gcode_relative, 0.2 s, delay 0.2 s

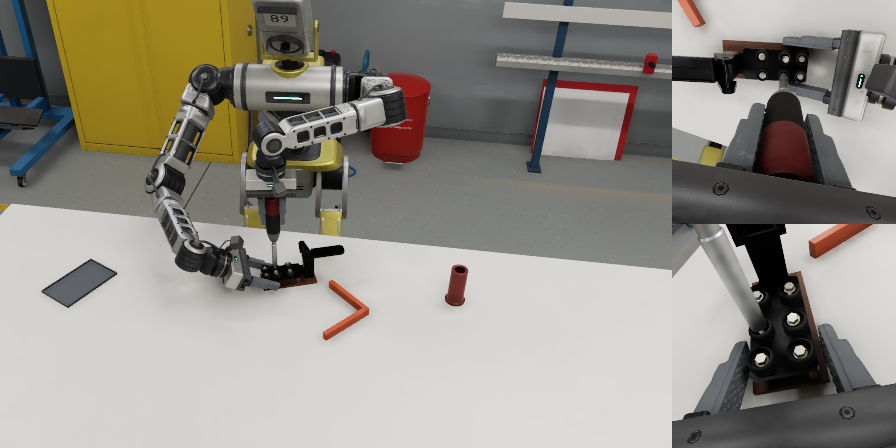R 483 -14 17, -24 85 -47, 96 26 0, 58. L 470 -7 183, 0 0 -100, 9 -100 0, 33. Base. Camera 1684 150 1055, -81 -1 -59, -3 100 2

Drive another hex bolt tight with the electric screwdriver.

T1 G91 G1 X0.0 Y0.0 Z0.0 A0.0 B0.0 C0.0 S45.0
T2 G91 G1 X0.7 Y0.6 Z0.0 A0.0 B-0.3 C10.1 S9.9
